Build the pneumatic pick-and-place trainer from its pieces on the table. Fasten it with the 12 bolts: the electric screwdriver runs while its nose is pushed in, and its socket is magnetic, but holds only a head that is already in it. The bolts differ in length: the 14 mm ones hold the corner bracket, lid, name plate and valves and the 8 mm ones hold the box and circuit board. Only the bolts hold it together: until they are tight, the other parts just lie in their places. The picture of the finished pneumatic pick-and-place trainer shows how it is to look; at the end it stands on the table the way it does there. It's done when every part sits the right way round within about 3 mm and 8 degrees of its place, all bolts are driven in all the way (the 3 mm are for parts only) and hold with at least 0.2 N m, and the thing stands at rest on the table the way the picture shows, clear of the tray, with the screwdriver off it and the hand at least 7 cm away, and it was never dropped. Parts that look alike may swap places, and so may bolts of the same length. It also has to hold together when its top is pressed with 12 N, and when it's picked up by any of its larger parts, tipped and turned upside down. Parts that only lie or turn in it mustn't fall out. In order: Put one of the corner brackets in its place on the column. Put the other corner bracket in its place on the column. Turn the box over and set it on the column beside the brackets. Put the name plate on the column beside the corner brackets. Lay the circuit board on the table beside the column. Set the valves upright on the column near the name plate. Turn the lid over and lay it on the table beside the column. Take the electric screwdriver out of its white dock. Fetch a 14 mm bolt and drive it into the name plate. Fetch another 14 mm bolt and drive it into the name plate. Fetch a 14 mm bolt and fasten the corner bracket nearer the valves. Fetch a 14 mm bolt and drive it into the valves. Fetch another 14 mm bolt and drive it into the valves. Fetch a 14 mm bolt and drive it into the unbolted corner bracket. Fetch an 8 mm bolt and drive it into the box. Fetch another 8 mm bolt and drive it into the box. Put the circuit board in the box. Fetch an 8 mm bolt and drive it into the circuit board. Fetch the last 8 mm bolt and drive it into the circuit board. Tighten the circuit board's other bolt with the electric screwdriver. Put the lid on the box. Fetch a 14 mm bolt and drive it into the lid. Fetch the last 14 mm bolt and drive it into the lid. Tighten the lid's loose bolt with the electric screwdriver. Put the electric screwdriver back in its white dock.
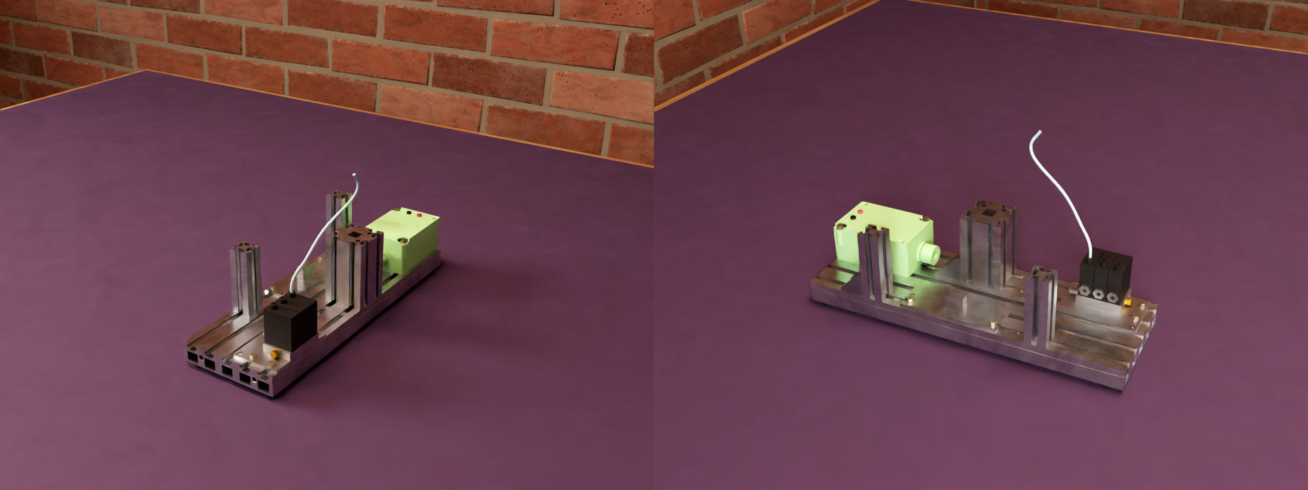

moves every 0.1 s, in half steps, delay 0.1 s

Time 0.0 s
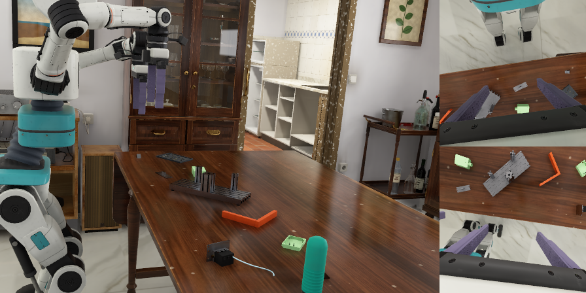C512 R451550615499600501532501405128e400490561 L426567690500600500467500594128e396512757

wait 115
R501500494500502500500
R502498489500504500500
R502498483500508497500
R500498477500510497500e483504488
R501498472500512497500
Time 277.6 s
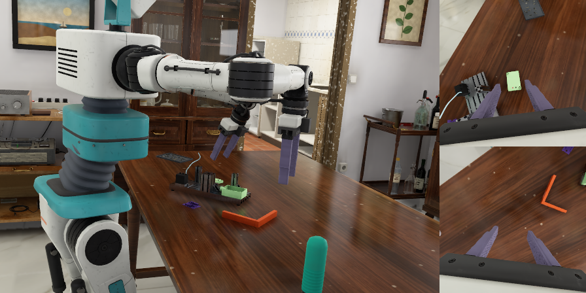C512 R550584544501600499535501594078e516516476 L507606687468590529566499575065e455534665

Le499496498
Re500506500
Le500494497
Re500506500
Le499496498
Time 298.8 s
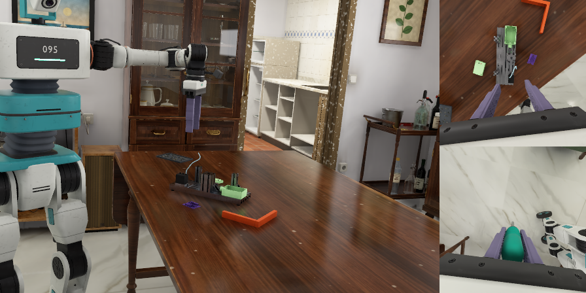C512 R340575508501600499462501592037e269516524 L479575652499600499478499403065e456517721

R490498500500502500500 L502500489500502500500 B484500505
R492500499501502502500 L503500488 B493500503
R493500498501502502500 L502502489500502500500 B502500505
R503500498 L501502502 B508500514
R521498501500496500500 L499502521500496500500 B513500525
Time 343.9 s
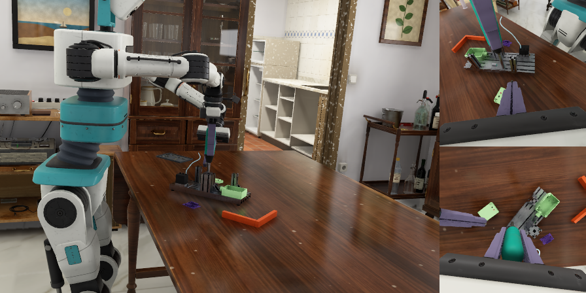C512 R497598664500600500508500400037e482518592 L494616689487571431402499518002e438537754

hold
hold
R500502500
R500498500
R500496500
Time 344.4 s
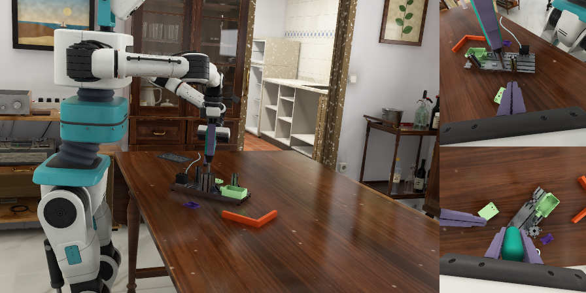C512 R497598664500600500508500400037e482518592 L494616689487571431402499518002e438537754

hold
hold
hold
hold
hold
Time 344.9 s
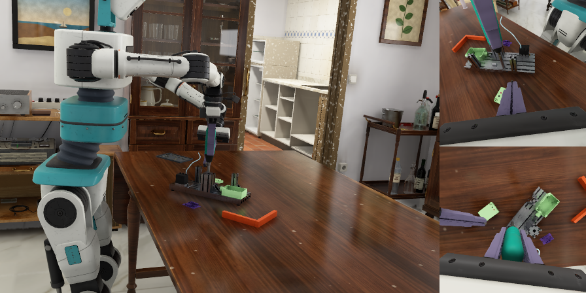C512 R497598664500600501508501400037e482518592 L494616689487571431402499518002e438537754

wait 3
R500504500
R500510500
R500512500
hold
hold
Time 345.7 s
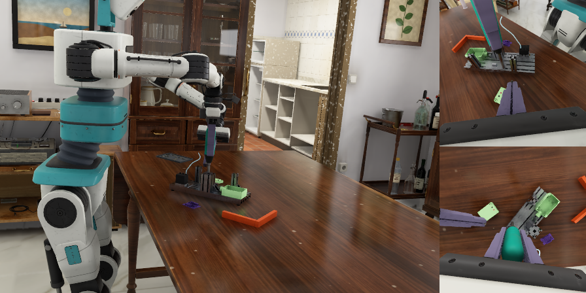C512 R497599664500600500508500400037e482518592 L494616689487571431402499518002e438537754

R500508500
hold
hold
R502508499
hold
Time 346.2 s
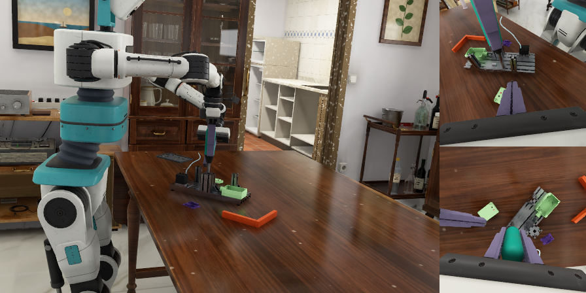C512 R497599664500600500508500400037e482518592 L494616689487571431402499518002e438537754

R501508502
R501508502
hold
R502508499
hold
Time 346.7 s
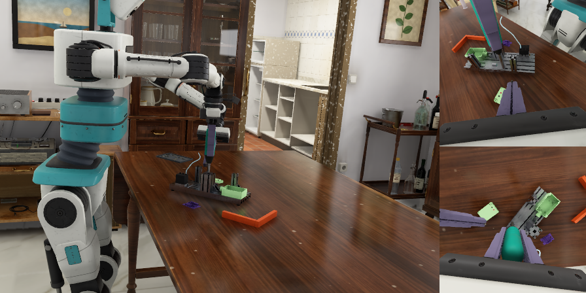C512 R497599664500600500508500400037e482518592 L494616689487571431402499518002e438537754

hold
R500508500
hold
hold
R502508499
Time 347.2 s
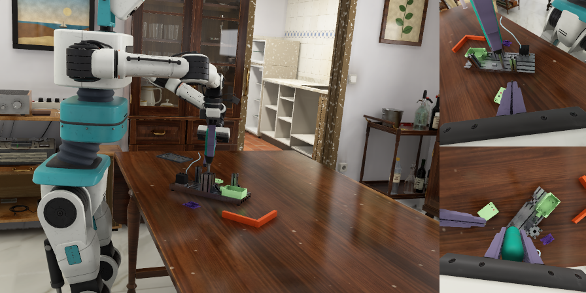C512 R497599664500600500508500400037e482519592 L494616689487571431402499518002e438537754

hold
R502510499
hold
hold
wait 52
R500500500
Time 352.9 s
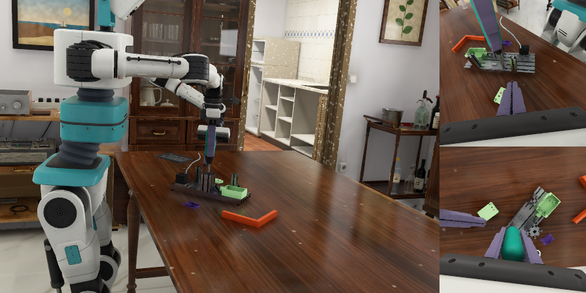C512 R497599664500600501508501400037e482519592 L494616689487571431402499518002e438537754

R500486500
R500470500504502499500
R497454502510504500500
R491454502522508499500
R484468502534514499500
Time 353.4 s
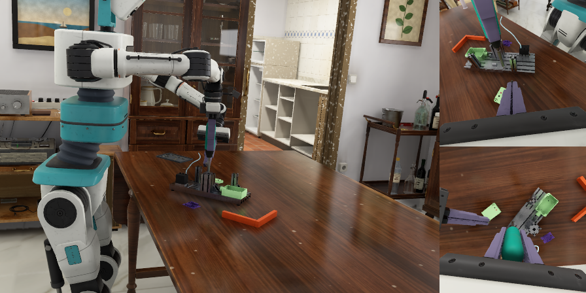C512 R497592664501600506505506400037e483516589 L494616689487571431402499518002e438537754

R481474502546518498500
R481476502552520498500
R480474503550518500500
R482478503543516500500
R486490508534514499500
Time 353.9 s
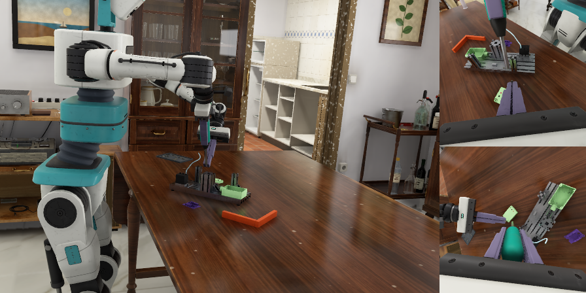C512 R492586665508588548490548413037e485518561 L494616689487571431402499518002e438537754

R492508516523508500500
R499518518513504500500
R502518516
R500512510
R501506504
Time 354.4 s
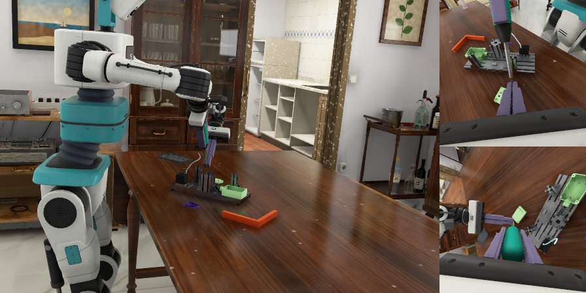C512 R491589669511579560485561422037e484526554 L494616689487571431402499518002e438537754

L500498500
hold
hold
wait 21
R498500501
R500500503
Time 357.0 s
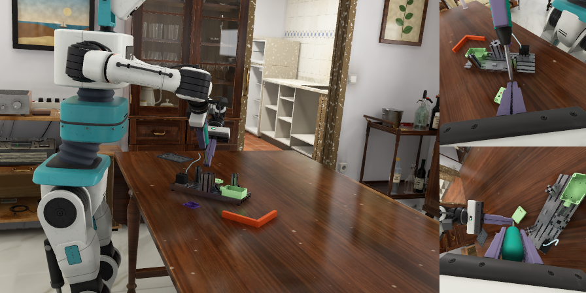C512 R491589669511579560485561422037e484527555 L494616689487571431402499518002e438537754

R500500503
R501500502
R501502502
R500502503
R500502503
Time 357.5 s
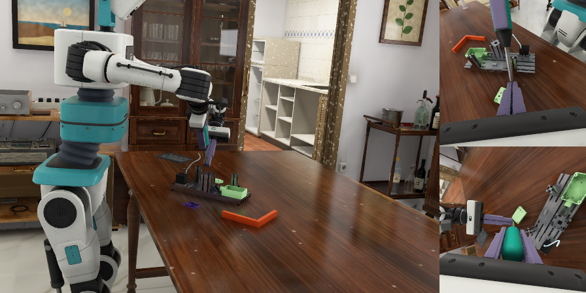C512 R491590670511579560485561422037e484527556 L494616689487571431402499518002e438537754

R498500501500498497500
R497500502499494496500
R500498503500488493500
R501498502499484488500
R503498500499482486500
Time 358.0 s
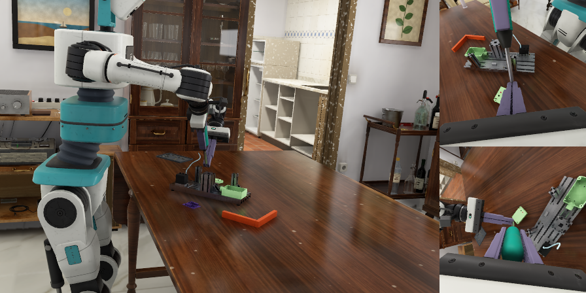C512 R491591670511579560493561421037e484527556 L494616690487572431402499518002e437537754

R503500500499480486500
R502500499497476482500
R499502498496472478500
R498502501496468475500e501482504
R500500503495466474500
